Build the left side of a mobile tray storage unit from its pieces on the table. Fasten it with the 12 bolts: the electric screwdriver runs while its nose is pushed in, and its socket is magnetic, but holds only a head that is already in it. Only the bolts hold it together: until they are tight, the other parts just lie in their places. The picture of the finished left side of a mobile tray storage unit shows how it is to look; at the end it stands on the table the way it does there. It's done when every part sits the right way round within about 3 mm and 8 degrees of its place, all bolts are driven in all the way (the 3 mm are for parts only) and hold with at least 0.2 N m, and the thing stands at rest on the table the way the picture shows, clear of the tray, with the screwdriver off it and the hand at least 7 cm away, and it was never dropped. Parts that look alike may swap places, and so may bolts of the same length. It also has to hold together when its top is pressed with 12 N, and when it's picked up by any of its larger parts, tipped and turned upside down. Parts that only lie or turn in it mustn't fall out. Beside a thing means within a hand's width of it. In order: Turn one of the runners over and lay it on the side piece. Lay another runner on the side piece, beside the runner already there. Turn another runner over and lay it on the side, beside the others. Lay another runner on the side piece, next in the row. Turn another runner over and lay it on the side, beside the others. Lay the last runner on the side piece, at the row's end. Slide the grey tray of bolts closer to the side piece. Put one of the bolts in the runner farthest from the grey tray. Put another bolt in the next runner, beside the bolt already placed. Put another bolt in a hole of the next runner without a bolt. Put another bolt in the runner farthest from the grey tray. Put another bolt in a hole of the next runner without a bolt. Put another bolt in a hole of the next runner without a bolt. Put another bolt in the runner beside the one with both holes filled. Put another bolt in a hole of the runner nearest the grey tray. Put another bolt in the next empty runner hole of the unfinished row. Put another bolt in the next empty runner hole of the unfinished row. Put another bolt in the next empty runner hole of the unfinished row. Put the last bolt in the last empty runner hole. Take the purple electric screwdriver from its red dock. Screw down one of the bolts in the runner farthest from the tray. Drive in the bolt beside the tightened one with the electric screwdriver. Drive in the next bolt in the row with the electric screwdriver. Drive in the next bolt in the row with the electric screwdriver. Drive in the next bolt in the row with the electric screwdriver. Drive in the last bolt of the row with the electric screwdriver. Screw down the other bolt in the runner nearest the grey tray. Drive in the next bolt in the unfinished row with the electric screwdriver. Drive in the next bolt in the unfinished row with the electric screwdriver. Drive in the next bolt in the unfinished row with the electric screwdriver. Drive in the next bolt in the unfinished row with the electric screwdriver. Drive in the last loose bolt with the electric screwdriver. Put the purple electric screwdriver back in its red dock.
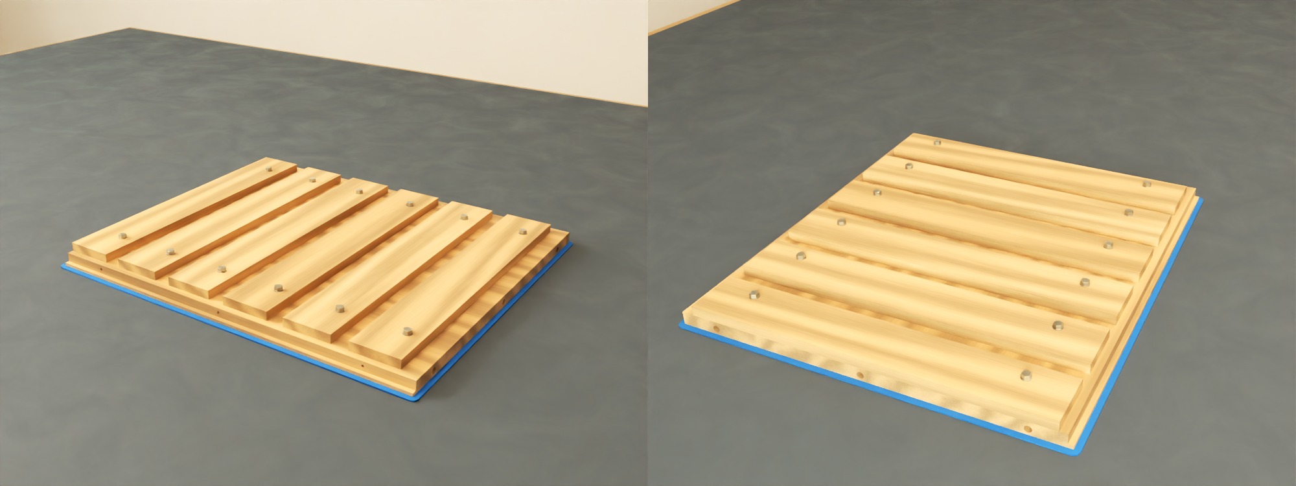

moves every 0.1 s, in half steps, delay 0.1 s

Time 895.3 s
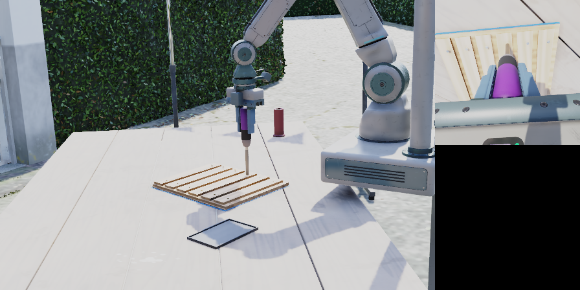C514 R514605691500600500570500429031e575482692

hold
R500506500
hold
hold
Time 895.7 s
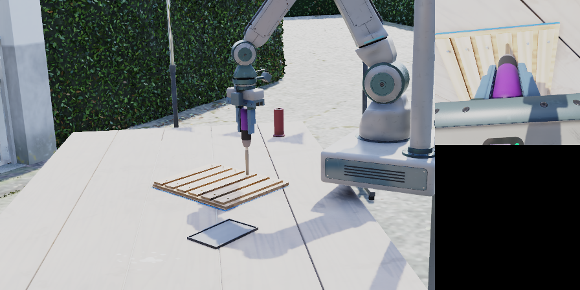C514 R514605691500600500570500429031e575482692

hold
R502508500
hold
hold
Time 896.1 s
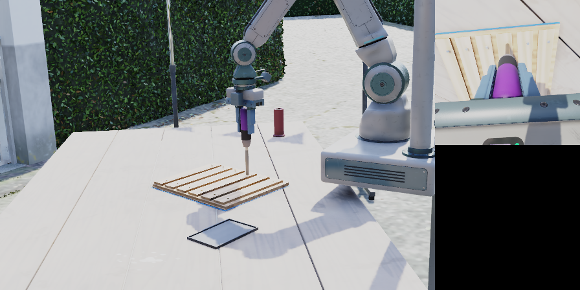C514 R514605691500600500570500429031e575482692

hold
hold
hold
hold
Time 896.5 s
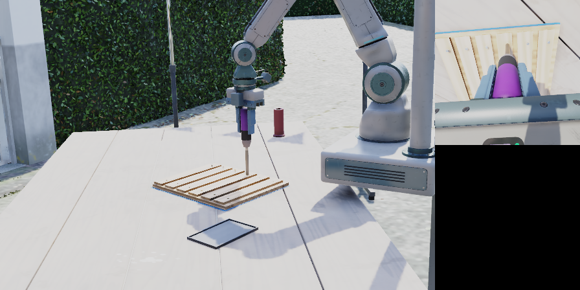C514 R514605691500600500571500429031e575482693

hold
hold
hold
hold
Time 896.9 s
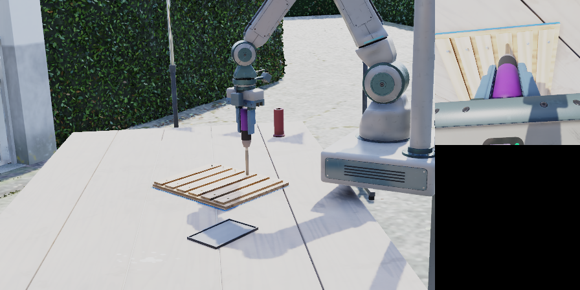C514 R514605691500600500570500429031e575482692

hold
hold
hold
hold
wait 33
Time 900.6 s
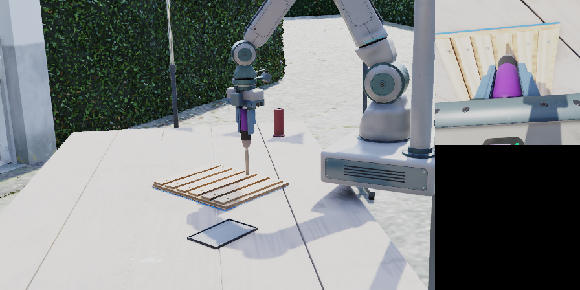C514 R514605691500600500570500429031e575482692

hold
hold
hold
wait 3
R500498500
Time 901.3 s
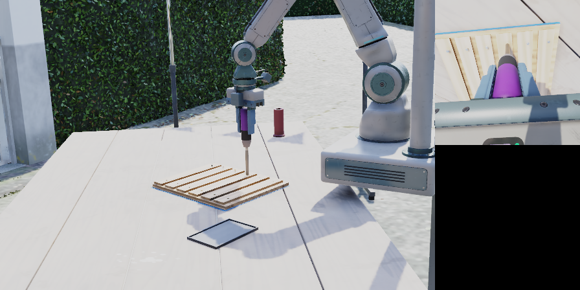C514 R514605691500600500570500429031e575482692

R500486500
R497476505
R490468511
R475472525
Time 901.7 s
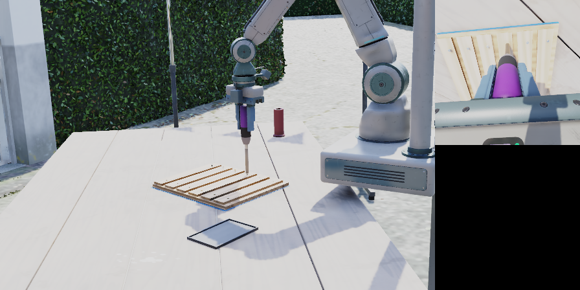C514 R513602692500600500570500428031e576482692

R461486541
R459500543
R467506533
R483510516
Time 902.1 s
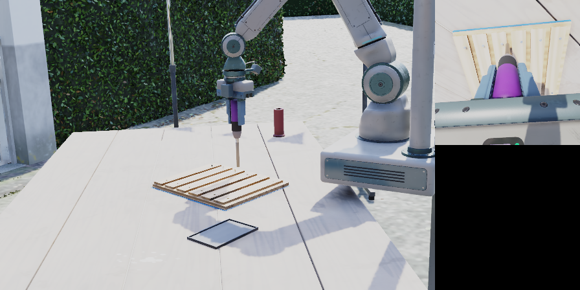C514 R506600699500600500570500428031e574483695

R493508506
R500508500
R502506500
R502506500
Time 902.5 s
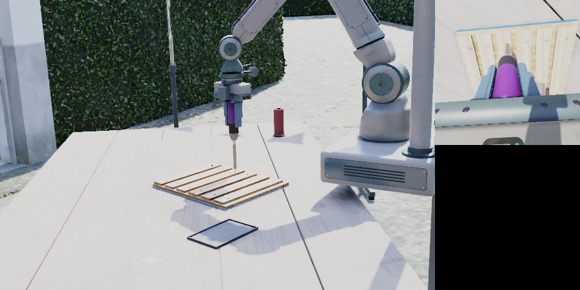C514 R505602700500600500570500429031e571485697

R500506502
R500506502
R499508502
R499508502
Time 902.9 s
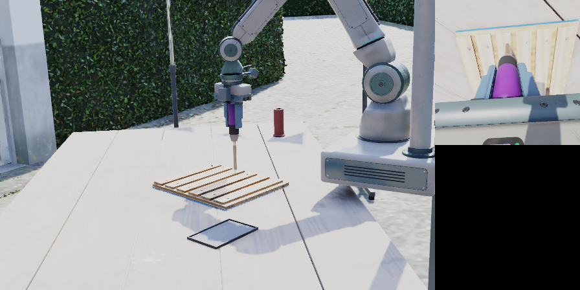C514 R505603700500600500570500429031e571485697

hold
R500506500
hold
hold
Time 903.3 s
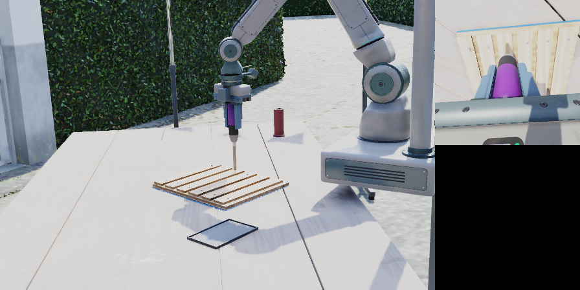C514 R504603701500600500570500428031e570485697

hold
hold
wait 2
R500502502
R501502504
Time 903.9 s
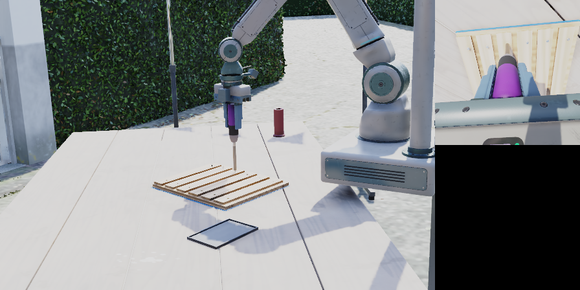C514 R504603701500600500570500428031e570485697

hold
hold
hold
hold
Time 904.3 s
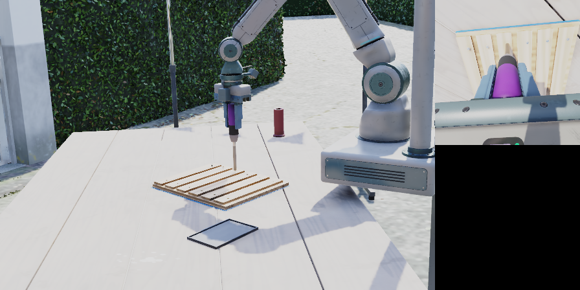C514 R505603701500600499570500429031e571485697

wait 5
R502506500
R501506498
R501506498
R500506498
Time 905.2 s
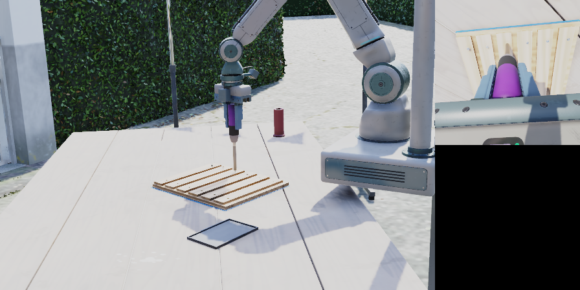C514 R505603701500600500570500428031e571485697

R500508500
hold
hold
hold
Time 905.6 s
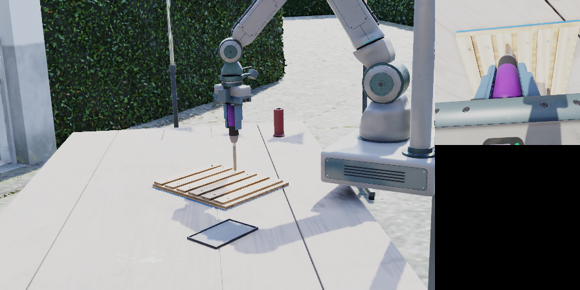C514 R505604701500600500570500428031e570486697

R502508500
hold
hold
hold
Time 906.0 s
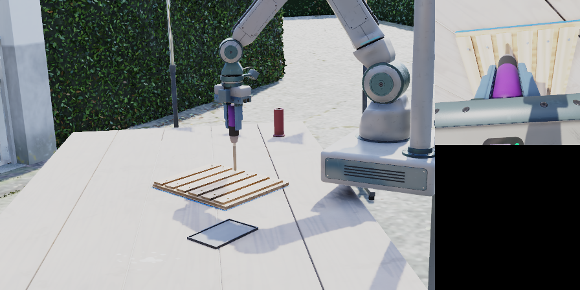C514 R505604701500600500570500428031e570486697

hold
R500508500
hold
hold
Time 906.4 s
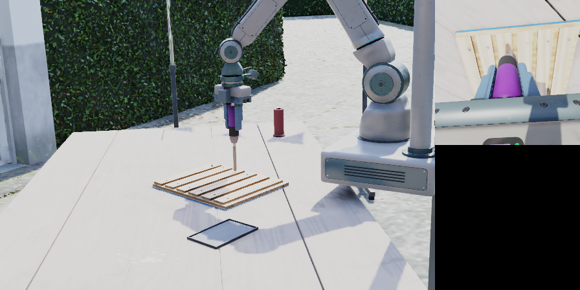C514 R505604701500600500570500428031e570486697

hold
R502508500
hold
hold
